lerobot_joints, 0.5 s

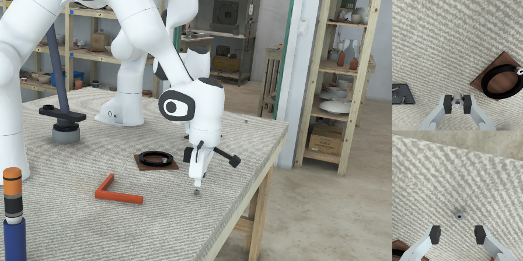R joints 39 33 -19 120 21 30 -5, 605 -173 55, -1 0 -100, 17 -99 0, 50. L joints -7 17 38 139 -22 29 33, 466 94 109, 0 0 -100, -27 -96 0, 16. Camera 952 -1217 528, -32 90 -29, 93 36 9
{"right_j1.pos": 39.0, "right_j2.pos": 33.3, "right_j3.pos": -19.0, "right_j4.pos": 119.6, "right_j5.pos": 21.1, "right_j6.pos": 30.5, "right_j7.pos": -5.2, "right_grip.pos": 63, "left_j1.pos": -7.4, "left_j2.pos": 17.2, "left_j3.pos": 38.0, "left_j4.pos": 139.5, "left_j5.pos": -22.4, "left_j6.pos": 28.9, "left_j7.pos": 33.5, "left_grip.pos": 20}

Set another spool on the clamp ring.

{"right_j1.pos": 39.0, "right_j2.pos": 33.3, "right_j3.pos": -19.0, "right_j4.pos": 119.6, "right_j5.pos": 21.1, "right_j6.pos": 30.5, "right_j7.pos": -5.2, "right_grip.pos": 63, "left_j1.pos": 1.0, "left_j2.pos": 18.4, "left_j3.pos": 39.2, "left_j4.pos": 145.0, "left_j5.pos": -30.0, "left_j6.pos": 23.5, "left_j7.pos": 44.2, "left_grip.pos": 16}
